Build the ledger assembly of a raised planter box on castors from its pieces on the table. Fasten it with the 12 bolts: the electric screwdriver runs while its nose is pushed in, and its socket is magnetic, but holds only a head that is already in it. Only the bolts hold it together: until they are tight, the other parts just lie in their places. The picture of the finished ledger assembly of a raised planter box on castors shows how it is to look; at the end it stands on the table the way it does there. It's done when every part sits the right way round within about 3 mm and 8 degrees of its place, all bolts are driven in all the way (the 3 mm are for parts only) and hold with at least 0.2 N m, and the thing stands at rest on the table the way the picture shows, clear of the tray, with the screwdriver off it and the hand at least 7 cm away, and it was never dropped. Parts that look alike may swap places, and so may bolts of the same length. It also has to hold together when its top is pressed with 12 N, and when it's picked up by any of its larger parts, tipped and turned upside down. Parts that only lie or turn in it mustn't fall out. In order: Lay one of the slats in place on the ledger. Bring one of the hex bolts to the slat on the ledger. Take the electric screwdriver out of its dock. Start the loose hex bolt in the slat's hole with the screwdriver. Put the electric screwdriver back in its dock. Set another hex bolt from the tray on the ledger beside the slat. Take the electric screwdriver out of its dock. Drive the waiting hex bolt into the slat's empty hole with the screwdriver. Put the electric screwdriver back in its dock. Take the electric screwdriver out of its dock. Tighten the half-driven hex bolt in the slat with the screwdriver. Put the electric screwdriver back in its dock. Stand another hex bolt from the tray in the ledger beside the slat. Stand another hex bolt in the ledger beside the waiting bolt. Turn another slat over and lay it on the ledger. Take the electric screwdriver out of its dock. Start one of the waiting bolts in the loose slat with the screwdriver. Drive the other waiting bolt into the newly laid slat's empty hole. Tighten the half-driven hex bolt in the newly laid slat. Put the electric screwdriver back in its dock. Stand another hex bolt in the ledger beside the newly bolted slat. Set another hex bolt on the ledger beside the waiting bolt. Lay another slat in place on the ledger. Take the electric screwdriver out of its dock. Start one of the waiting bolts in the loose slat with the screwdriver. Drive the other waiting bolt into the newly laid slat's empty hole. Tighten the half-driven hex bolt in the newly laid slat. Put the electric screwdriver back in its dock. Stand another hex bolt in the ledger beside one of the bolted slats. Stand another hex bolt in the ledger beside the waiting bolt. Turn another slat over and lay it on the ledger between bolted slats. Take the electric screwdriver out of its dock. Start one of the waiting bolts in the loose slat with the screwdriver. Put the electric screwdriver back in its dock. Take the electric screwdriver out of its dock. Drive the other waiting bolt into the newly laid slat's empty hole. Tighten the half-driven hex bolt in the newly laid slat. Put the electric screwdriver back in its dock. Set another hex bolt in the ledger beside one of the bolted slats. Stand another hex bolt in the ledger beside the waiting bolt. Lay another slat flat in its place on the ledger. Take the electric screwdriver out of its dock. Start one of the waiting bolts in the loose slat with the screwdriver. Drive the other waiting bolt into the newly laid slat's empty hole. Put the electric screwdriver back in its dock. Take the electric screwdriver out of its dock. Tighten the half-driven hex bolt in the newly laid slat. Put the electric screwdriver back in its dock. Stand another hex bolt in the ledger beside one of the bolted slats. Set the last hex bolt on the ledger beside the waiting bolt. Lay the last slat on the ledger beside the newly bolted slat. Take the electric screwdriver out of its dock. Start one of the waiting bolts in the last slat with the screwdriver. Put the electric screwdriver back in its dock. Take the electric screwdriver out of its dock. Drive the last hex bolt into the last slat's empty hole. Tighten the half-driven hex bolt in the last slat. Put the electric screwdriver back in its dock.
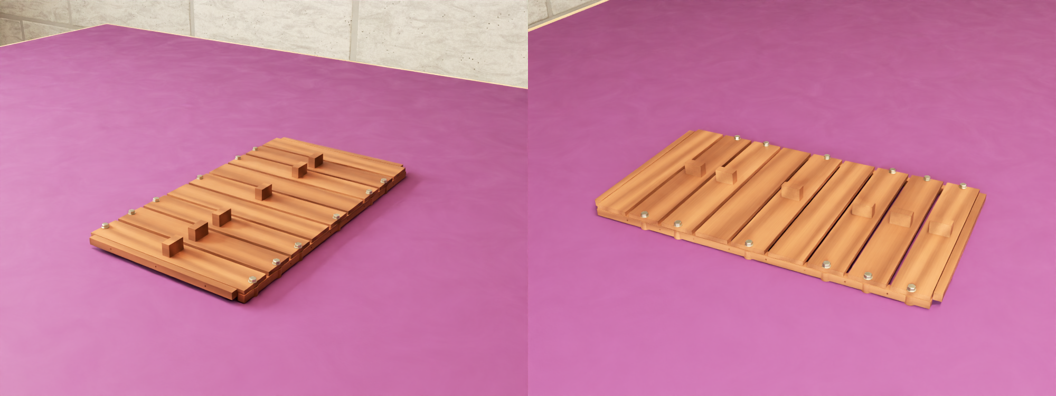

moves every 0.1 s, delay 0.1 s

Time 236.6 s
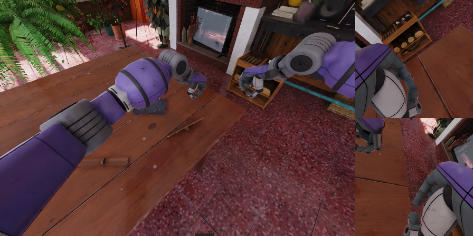C550 R567582357500600500470500596005t517533607i518561608m507544574r490540566e618525274 L523596369504600505426507433000t518460605i519447607m507455563r490457556e454554296 E495550

B487531523
Lt501496498 B486532524
B486534525
B485535526
